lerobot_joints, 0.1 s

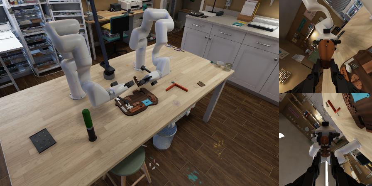R joints 7 13 -9 143 90 92 -26, 417 -92 192, 0 100 0, -64 0 -77, 24. L joints -1 21 16 137 102 80 150, 438 -6 178, 2 -100 2, -62 -3 -78, 25. Camera 1099 -631 826, -57 53 -63, 66 75 2
{"right_j1.pos": 6.9, "right_j2.pos": 13.0, "right_j3.pos": -8.7, "right_j4.pos": 143.2, "right_j5.pos": 89.6, "right_j6.pos": 92.5, "right_j7.pos": -26.1, "right_grip.pos": 27, "left_j1.pos": -1.0, "left_j2.pos": 20.5, "left_j3.pos": 16.0, "left_j4.pos": 136.8, "left_j5.pos": 102.4, "left_j6.pos": 80.2, "left_j7.pos": 150.0, "left_grip.pos": 28}

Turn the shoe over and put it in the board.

{"right_j1.pos": 8.4, "right_j2.pos": 12.8, "right_j3.pos": -7.1, "right_j4.pos": 143.3, "right_j5.pos": 92.2, "right_j6.pos": 90.8, "right_j7.pos": -26.0, "right_grip.pos": 27, "left_j1.pos": -1.0, "left_j2.pos": 20.5, "left_j3.pos": 16.1, "left_j4.pos": 136.8, "left_j5.pos": 102.4, "left_j6.pos": 80.2, "left_j7.pos": 150.0, "left_grip.pos": 15}
